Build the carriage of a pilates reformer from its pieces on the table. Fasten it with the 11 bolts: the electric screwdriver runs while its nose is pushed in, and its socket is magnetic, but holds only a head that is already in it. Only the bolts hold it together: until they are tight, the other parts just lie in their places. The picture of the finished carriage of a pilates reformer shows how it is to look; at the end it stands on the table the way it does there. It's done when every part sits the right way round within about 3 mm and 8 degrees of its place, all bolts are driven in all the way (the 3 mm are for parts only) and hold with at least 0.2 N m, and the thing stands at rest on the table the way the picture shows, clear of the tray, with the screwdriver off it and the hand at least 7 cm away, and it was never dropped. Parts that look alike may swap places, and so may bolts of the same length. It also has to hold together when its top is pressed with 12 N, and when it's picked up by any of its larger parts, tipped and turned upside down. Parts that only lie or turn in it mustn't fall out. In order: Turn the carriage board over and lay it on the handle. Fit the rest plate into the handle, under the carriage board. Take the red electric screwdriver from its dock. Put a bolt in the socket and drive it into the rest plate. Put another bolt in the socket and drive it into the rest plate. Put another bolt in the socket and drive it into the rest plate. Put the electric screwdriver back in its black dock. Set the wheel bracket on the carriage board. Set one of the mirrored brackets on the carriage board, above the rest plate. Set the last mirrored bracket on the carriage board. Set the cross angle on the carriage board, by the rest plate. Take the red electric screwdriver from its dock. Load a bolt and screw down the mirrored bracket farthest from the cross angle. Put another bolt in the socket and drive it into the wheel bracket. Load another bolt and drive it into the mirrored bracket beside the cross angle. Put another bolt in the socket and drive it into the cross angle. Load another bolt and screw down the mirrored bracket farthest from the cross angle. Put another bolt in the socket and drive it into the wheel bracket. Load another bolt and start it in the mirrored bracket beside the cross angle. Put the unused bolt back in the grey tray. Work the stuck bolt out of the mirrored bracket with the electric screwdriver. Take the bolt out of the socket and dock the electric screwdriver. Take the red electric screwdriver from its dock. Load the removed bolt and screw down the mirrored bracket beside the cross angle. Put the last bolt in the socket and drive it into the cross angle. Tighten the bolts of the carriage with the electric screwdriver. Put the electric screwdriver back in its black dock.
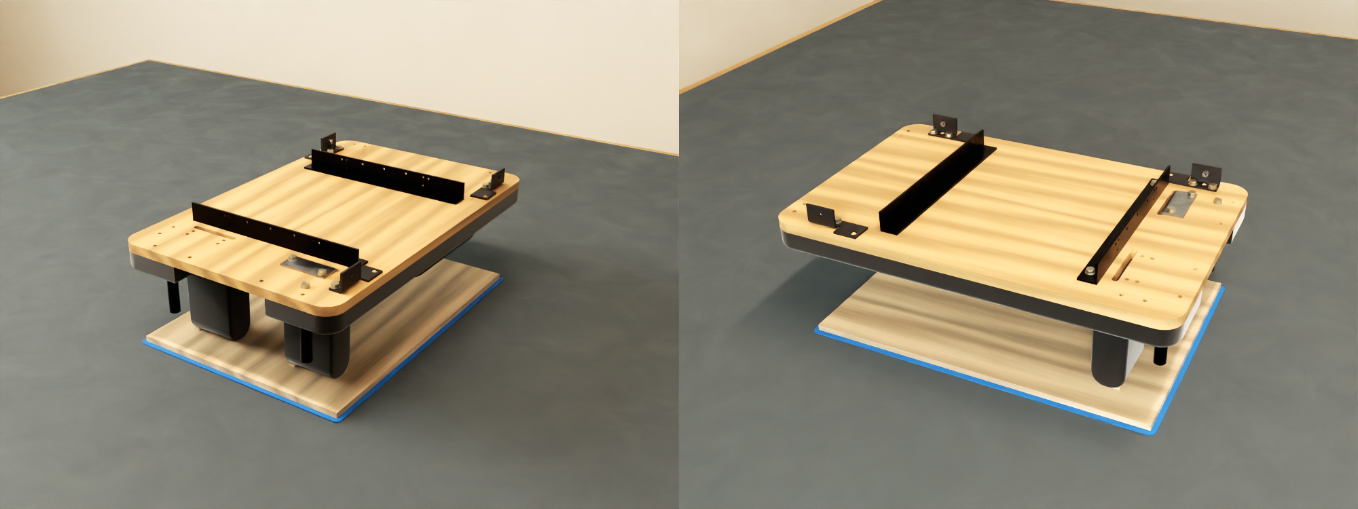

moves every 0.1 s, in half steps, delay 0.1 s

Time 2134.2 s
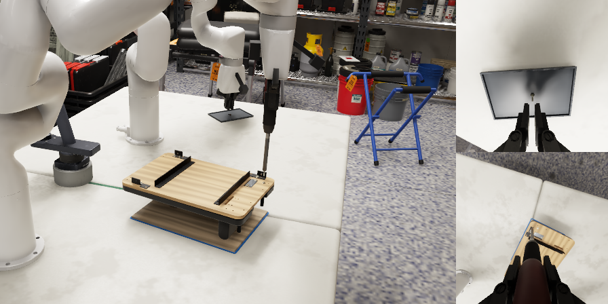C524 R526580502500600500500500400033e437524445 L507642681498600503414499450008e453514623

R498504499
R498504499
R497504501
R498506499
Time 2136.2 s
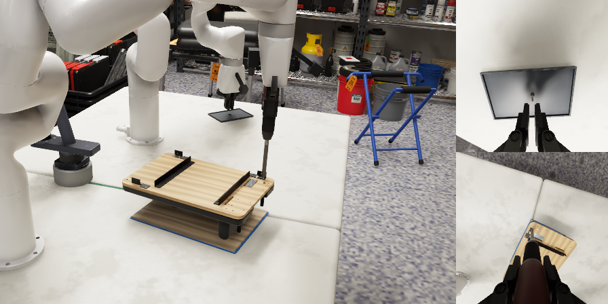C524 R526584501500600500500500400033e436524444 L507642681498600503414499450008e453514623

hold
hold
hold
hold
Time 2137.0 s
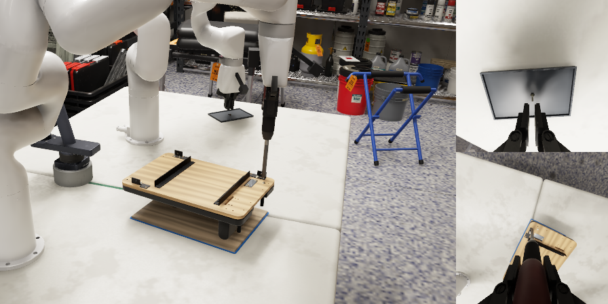C524 R526584501500600500500500400033e436524444 L507642681498600503414499450008e453514623

hold
hold
hold
hold
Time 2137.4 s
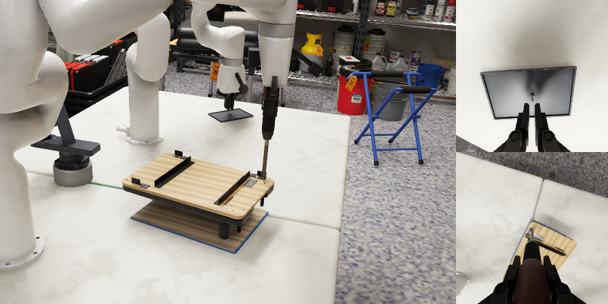C524 R526584501500600500500500400033e436524444 L507642681498600503414499450008e453514623

hold
hold
hold
hold
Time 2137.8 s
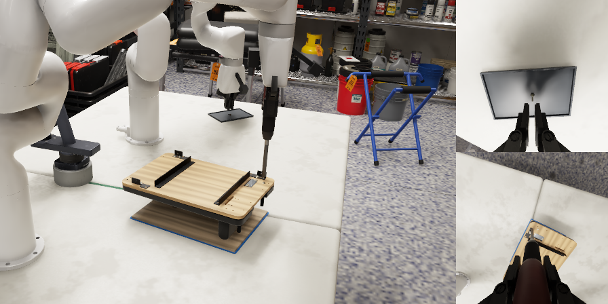C524 R526584501500600500500500400033e436524444 L507642681498600503414499450008e453514623

hold
hold
hold
hold
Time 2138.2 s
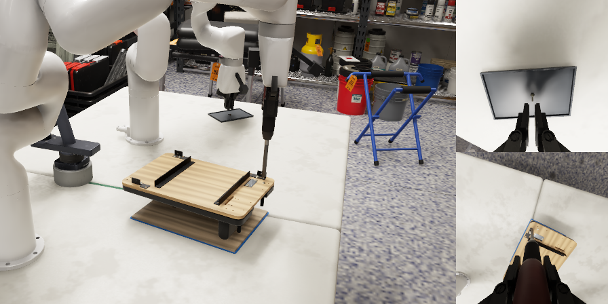C524 R526584501500600500500500400033e436524444 L507642681498600503414499450008e453514623

hold
hold
hold
hold
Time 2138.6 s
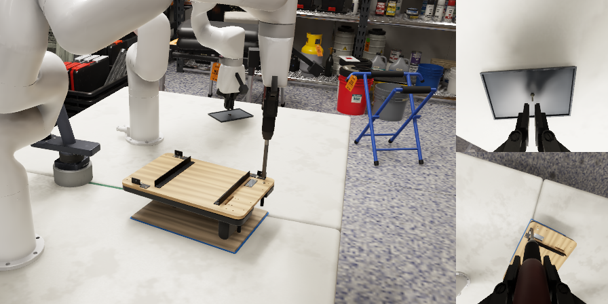C524 R526583501500600500500500400033e436524444 L507642681498600503414499450008e453514623

hold
hold
hold
hold
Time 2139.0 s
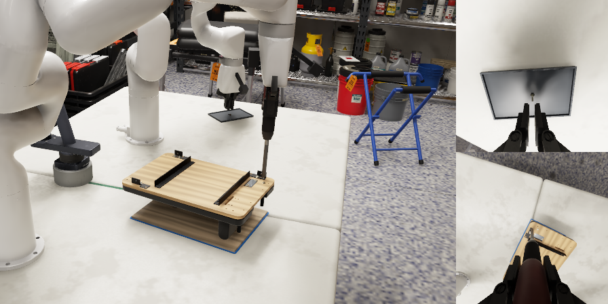C524 R526584501500600500500500400033e436524444 L507642681498600503414499450008e453514623

hold
hold
hold
hold
